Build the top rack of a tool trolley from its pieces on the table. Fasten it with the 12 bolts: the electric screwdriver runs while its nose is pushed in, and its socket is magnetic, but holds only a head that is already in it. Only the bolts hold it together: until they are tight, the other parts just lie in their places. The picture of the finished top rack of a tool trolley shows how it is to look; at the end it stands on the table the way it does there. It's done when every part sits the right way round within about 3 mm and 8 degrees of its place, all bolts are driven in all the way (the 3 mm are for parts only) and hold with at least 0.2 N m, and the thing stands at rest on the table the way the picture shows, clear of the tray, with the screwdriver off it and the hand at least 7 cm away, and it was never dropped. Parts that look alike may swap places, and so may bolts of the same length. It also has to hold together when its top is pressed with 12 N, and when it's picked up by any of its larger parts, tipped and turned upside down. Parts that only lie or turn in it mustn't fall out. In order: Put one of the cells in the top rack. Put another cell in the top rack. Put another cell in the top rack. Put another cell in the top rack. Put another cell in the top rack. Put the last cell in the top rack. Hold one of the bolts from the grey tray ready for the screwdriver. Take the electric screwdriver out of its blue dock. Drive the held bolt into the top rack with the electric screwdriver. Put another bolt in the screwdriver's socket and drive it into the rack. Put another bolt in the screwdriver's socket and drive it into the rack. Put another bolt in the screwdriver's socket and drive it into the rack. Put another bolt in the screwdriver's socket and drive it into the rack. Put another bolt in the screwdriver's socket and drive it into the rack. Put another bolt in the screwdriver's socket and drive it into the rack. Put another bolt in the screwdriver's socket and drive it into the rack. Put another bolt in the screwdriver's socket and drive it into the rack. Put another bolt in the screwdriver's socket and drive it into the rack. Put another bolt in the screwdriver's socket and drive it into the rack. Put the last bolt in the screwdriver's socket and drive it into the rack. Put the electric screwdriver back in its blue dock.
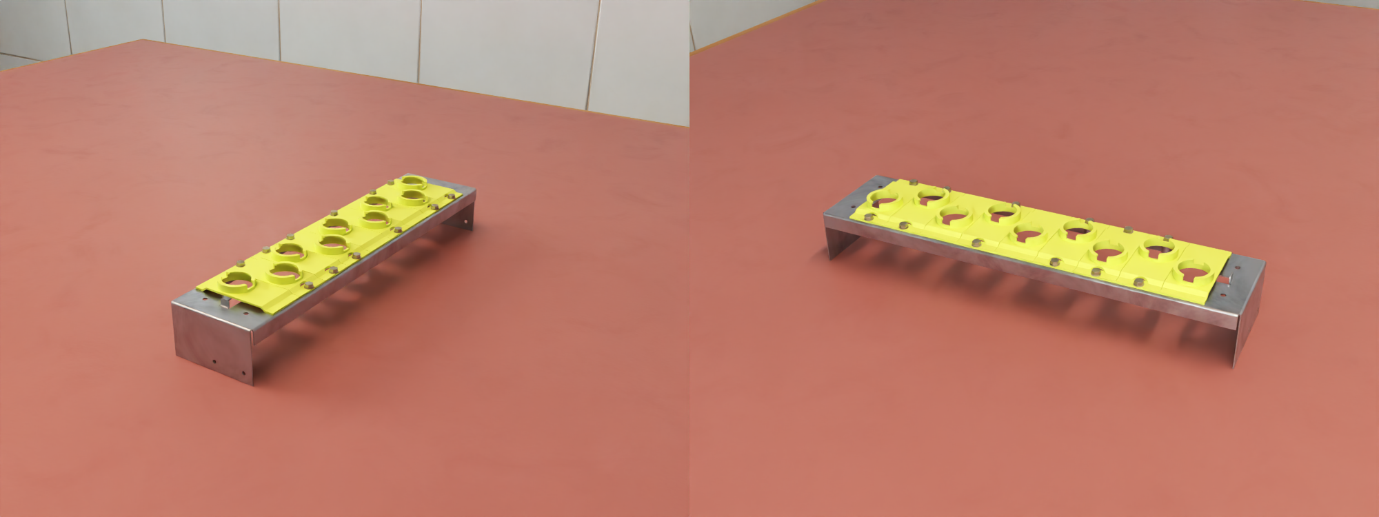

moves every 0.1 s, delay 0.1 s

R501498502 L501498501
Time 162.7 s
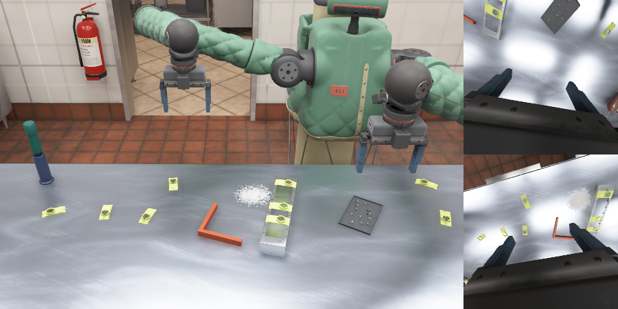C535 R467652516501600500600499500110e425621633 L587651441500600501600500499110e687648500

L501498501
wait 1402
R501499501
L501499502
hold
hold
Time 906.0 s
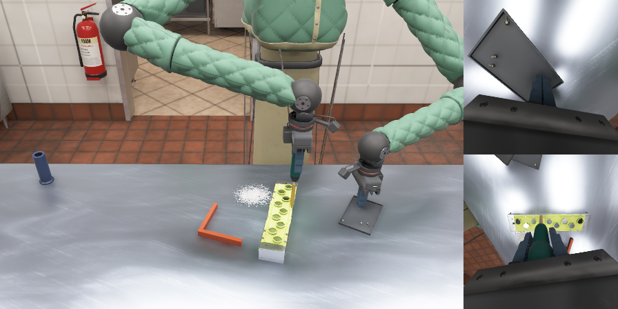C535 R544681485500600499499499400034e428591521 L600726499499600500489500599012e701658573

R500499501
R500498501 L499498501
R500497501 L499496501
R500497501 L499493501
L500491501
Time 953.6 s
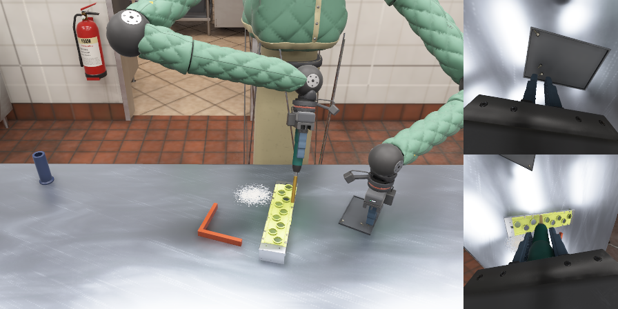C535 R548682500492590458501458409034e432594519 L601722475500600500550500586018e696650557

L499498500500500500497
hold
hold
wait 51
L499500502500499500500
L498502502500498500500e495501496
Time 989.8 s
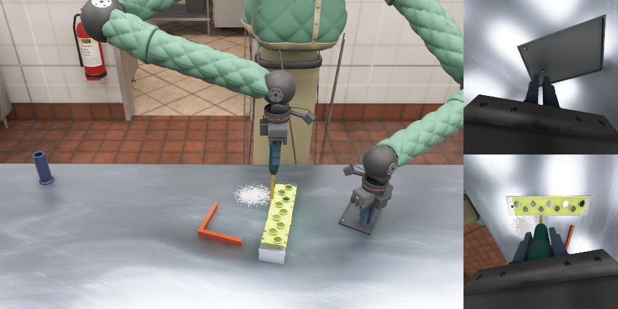C535 R529677488502600499499499400034e414588531 L596722474499600500588500548010e695647553

hold
hold
hold
hold
hold
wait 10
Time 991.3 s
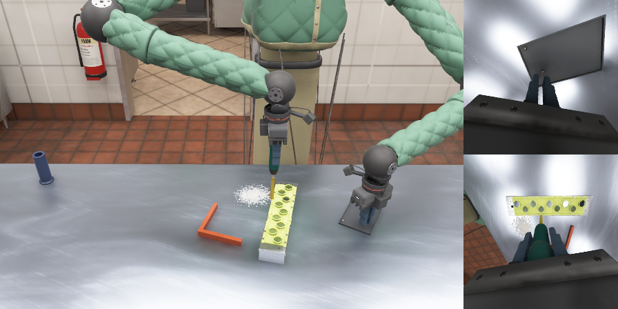C535 R529677488502600499499499400034e414588531 L596722474499600500588500548010e695647553

hold
hold
hold
hold
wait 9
R501500501 L500500502500499500500
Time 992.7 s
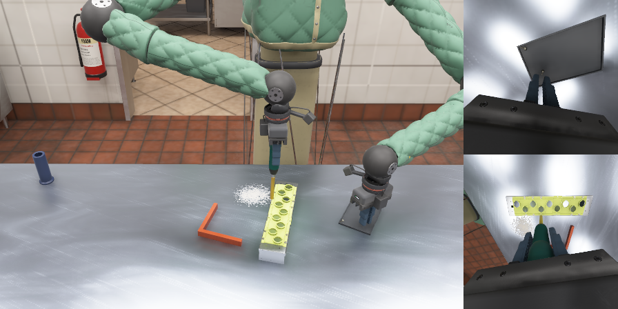C535 R529677488502600499499499400034e414588531 L596722474499600500588500548010e695647553

R501502501 L500502502500498500500
R501504501 L501505501500496500500
R501505501 L501506500500496500500
R500504501 L501506501
R500502500 L501505501499499500500
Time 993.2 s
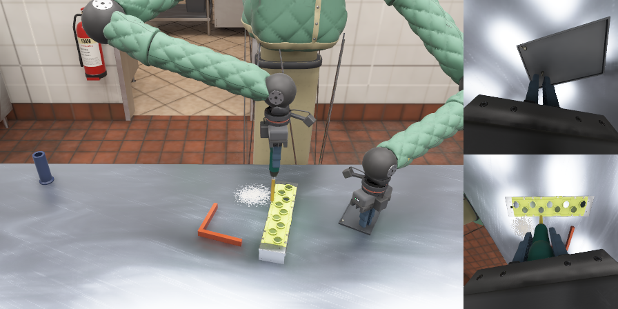C535 R530679488502600499499499400034e414590531 L597725474499600501586500552010e694648554

R500501500 L501503502
R501500500 L500501502500500500490
R502499501 L500499501500500500500
R503499502
hold
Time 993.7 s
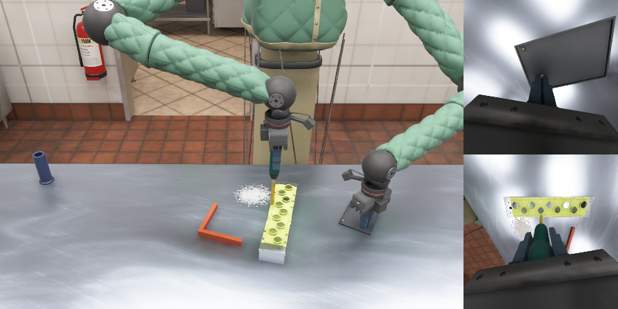C535 R530680488502600499499499400034e415590530 L597726475499600500585500552002e694649554

R500499503
R498499502
hold
R498499500
hold
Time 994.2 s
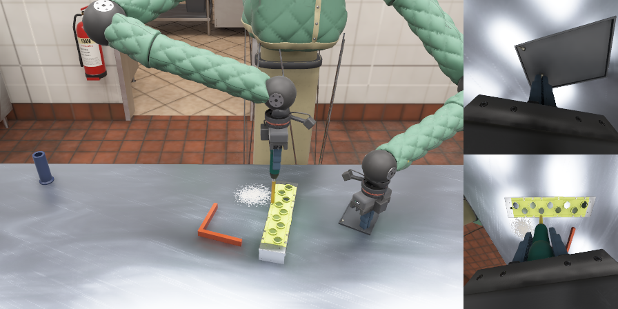C535 R530680488502600498499498400034e415591531 L597726475499600500585500552002e694649554

R500499500
hold
hold
R501497502
R501499502
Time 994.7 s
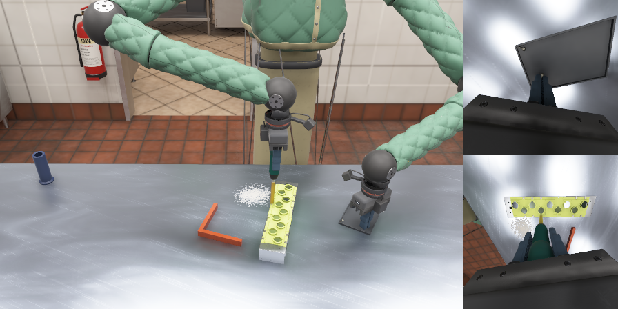C535 R530681488501600499499499400034e415591531 L597726475499600500585500552002e694649554

R500501501
R500502501
hold
hold
R500499501500500499500
hold
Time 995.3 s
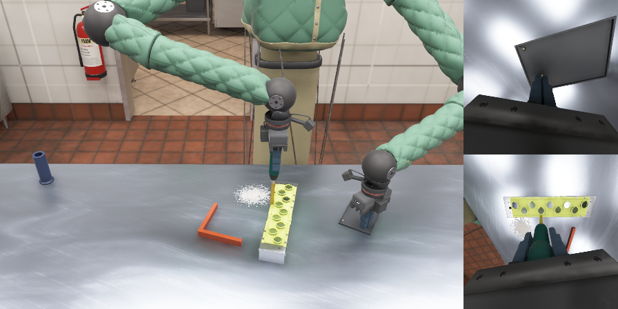C535 R530682488501600498499498400034e415591531 L597726475499600500585501552002e694649554

hold
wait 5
R501500501 L500498501
R501502501 L500496501
R501503501 L499492501500498501500
R500503501 L497487501500496502500
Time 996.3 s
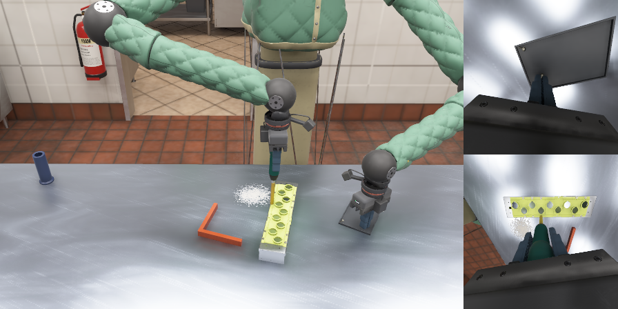C535 R530682488501600499499499400034e415591531 L597726475499600500585501553002e694649554

L492482502501492506500
R501502501 L487477503501486510500e501503503
R501502501e504501497 L481475503502479514500
L475475502504473517500
L471476501507471519500
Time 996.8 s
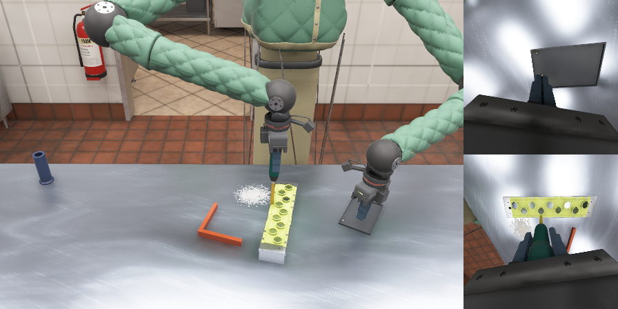C535 R530682488501600499499499400034e415591530 L590716475483599500568511572002e696651558

R500503502 L470477502509471520500
L470477502511472520500
L470477503512472520500e488520513
R500502501 L473479503513476518500
L478481504512480515500
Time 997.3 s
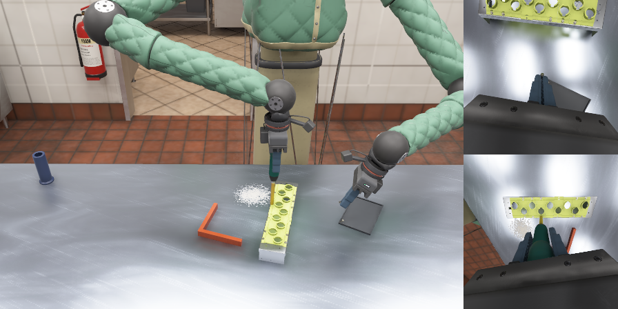C535 R530683488502600499499499400034e415591530 L576704476450587501520511597002e692661566

R500503501 L484486503509486512500
L490491502505492507500
L495495501503496504500
hold
hold
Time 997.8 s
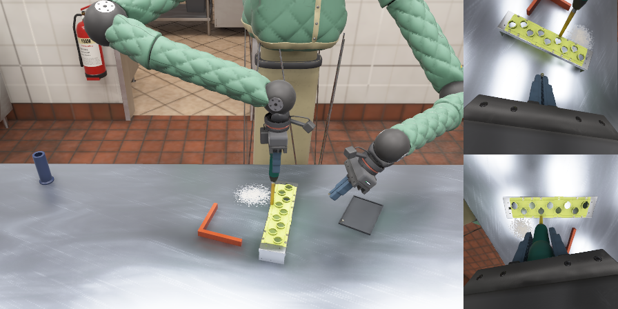C535 R530683488502600499499499400034e415591530 L570699476438578501501500600002e689665569

hold
hold
R501502501
hold
hold
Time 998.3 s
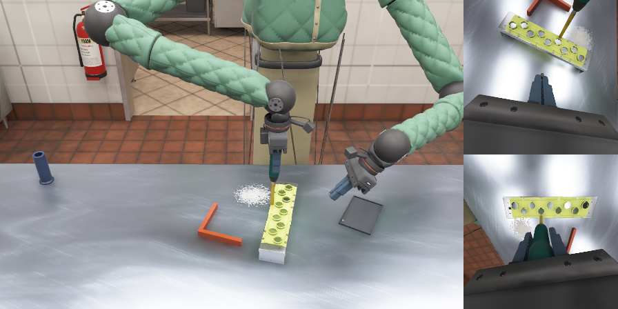C535 R530683488502600499499499400034e416591530 L570699476438578501501500600002e689665569

R500502502
hold
hold
hold
hold
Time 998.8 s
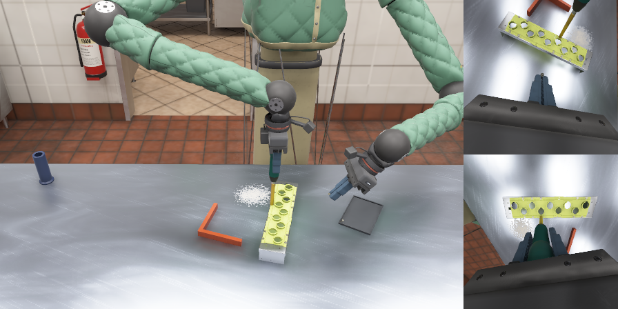C535 R530683488502600499499499400034e415591530 L570699476438578501501500600002e689665569

hold
hold
hold
R501502501
hold
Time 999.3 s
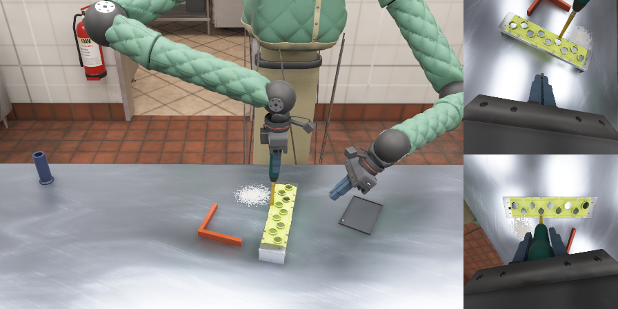C535 R530683488502600499499499400034e416591530 L570699476438578501501500600002e689665569

hold
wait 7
R500501502
R500501502499500499500
R501500504497500500500
R502500507495500500500
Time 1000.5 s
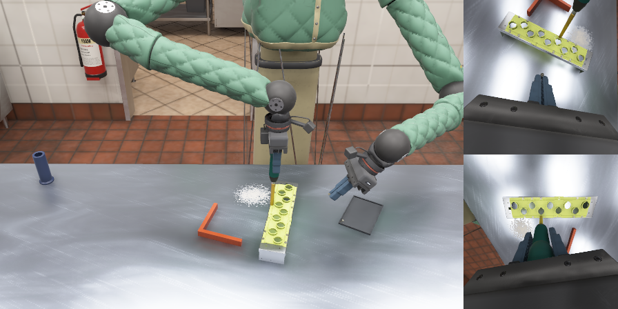C535 R530683488502600498499498400034e415591530 L570700476438578501501500600002e689665569

R503500511492500501500
R503500514490500501500
R504501517488500502500
R504503518488500503500
R504504518488500503500
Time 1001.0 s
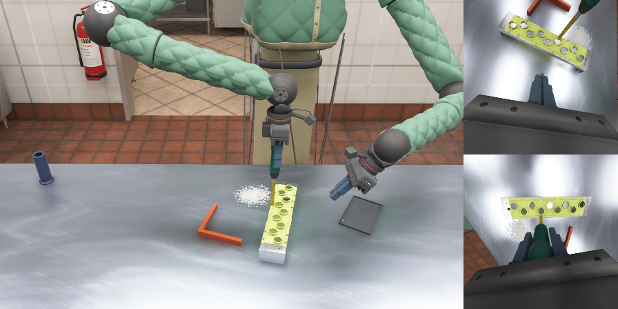C535 R531683494498598480500480402034e415593531 L570699476438578501501500600002e689665569

R504504518488500503500
R504504517489500502500
R503503516490500502500e508508496
R503500513493501501500
R502497510496501501500
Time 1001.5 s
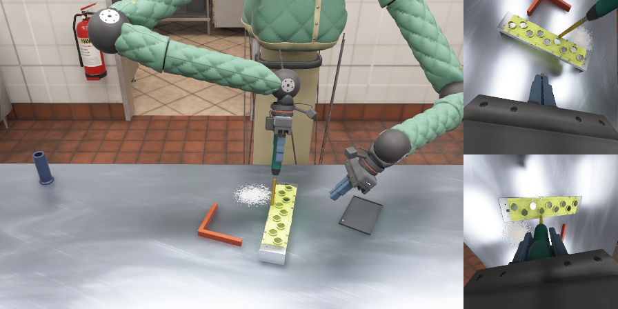C535 R533685501493592460501460408034e417597530 L570700476438578501501500600002e689665569

R501491506499500499500
R500486502500500497500
R499480496503502493500
R499477491505503489500 L499499501
R500477487507504485500
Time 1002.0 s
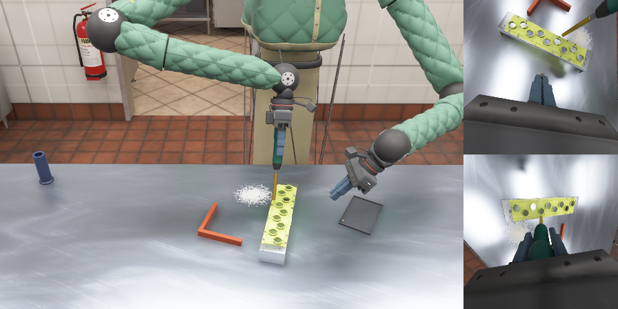C535 R533679502498592460496460408034e413594533 L570699476438578501501500600002e689665569

R501477485508505482500
R502480483509506480500e480493518
R504483482510506480500
R506486480510505480500
R507490481510505481500
